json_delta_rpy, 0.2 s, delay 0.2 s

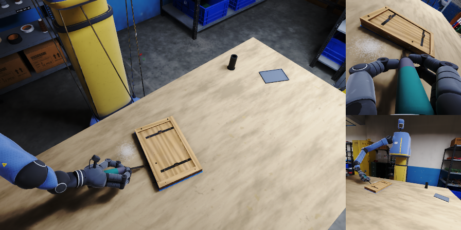R 694 -262 51, 14 83 -53, 95 4 31, 16, tips 0 -20 157, 15 19 159, -15 19 158. Base. Camera 1115 -348 954, -47 37 -80, 61 79 1

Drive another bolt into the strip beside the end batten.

{"arm": {"position": {"x": 0.6, "y": 2.9, "z": 0.2}, "grip": 0.01}}
